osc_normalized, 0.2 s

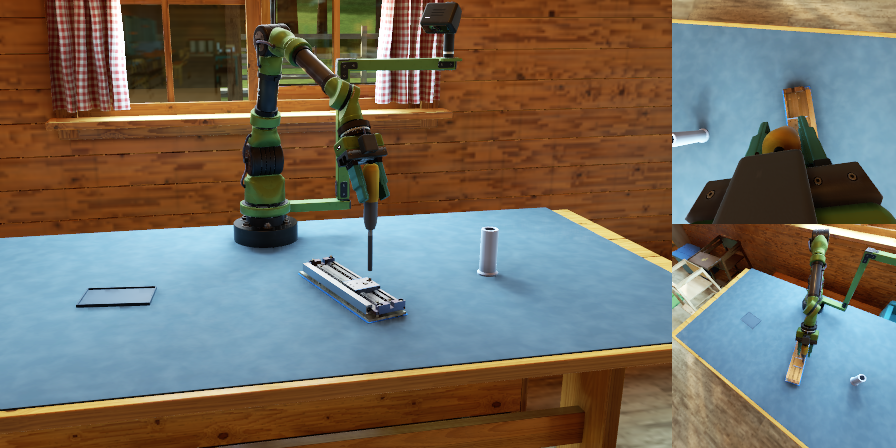R 455 174 221, 49 17 -85, 31 -95 -1, 39. Camera 1844 -194 570, -94 20 -28, 20 98 0

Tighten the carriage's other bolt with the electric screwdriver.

[0.001, 0.000, -0.006, 0.000, 0.000, 0.000, 0.38]
